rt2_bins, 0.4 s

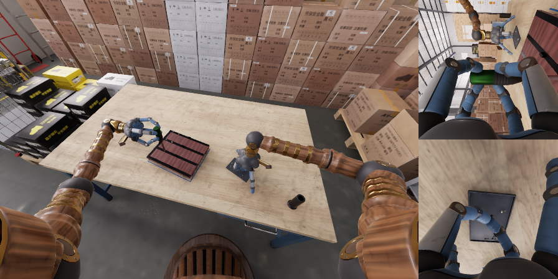R 554 -209 19, 0 -1 -100, -18 98 -1, 0, tips 0 -7 162, 135 0 167, 0 8 162, -136 0 166. L 674 288 218, -18 -98 -1, -71 13 -69, 40, tips 0 31 177, 30 2 177, -1 -28 177, -29 -1 177. Base. Head 0 50. Camera 114 1 835, 64 0 -77, 0 -100 0

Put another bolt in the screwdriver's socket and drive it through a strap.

0 128 128 128 128 128 128 255 128 128 128 128 128 128 128 128 128 128 128 128 127 127 127 128 128 128 222 128 128 128 128 128 128 128 128 128 128 128 128 128 128 128 128 128
